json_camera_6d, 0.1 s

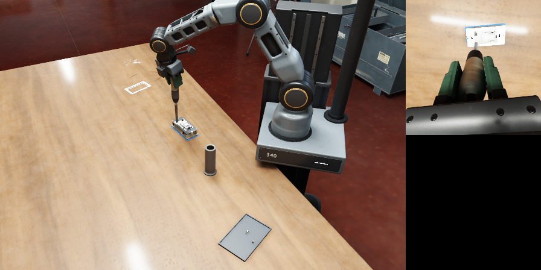R -108 -205 1421, 19 66 73, 67 46 -59, 30. Base. Camera 934, 0 -79 -61
{"arm": {"position": [-0.108, -0.205, 1.421], "rotation": [0.721, -0.599, 0.350, 0.665, 0.456, -0.591], "gripper": 0.030}, "base": [0.000, 0.000, 0.000]}

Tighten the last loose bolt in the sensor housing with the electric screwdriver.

{"arm": {"position": [-0.109, -0.211, 1.417], "rotation": [0.721, -0.599, 0.349, 0.665, 0.456, -0.592], "gripper": 0.000}, "base": [0.000, 0.000, 0.000]}
